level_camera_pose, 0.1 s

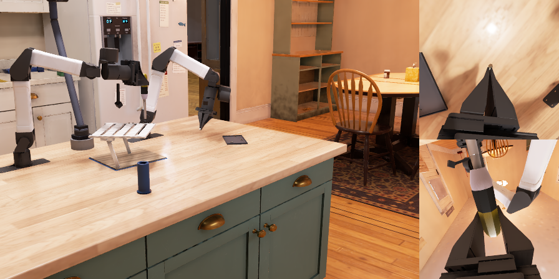R -273 254 1912, 70 9 71, -71 0 70, 27. L -41 475 2046, -20 95 -25, -96 -14 26, 1. Camera 548, 0 25 97, 100 0 0
R432563728570509571429500570027 L490619762480595475404486526001

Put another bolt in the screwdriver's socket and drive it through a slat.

R432564728569509572428500569017 L481617756473590465407485534000
